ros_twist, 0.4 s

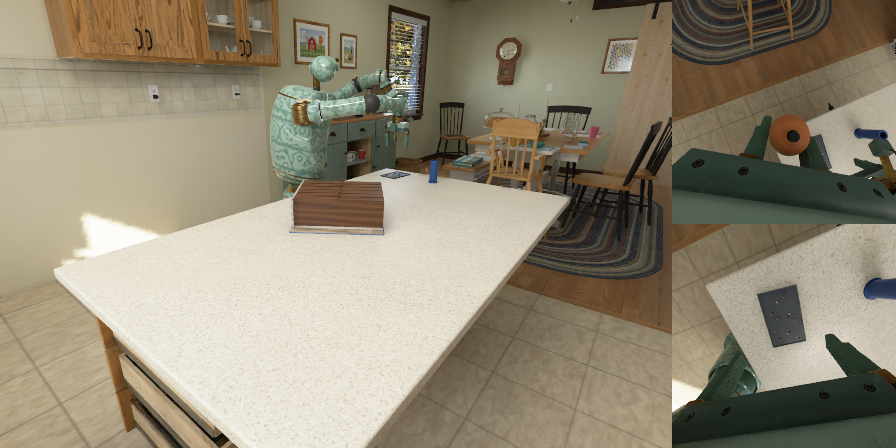R 539 59 928, 0 -1 -100, 80 -60 0, 110. L 525 271 1096, 46 21 -86, 43 -90 1, 35. Base. Camera 545 -2024 1240, -15 92 -35, 99 16 0

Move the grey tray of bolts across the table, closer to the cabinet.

right_twist: {linear: {x: 0.002, y: 0.001, z: -0.044}, angular: {x: 0.00, y: 0.00, z: 0.00}}
right_gripper: {position: 0.110}
left_twist: {linear: {x: 0.000, y: 0.000, z: 0.000}, angular: {x: 0.00, y: 0.00, z: 0.00}}
left_gripper: {position: 0.000}
cmd_vel: {linear: {x: 0.000, y: 0.000}, angular: {z: 0.000}}
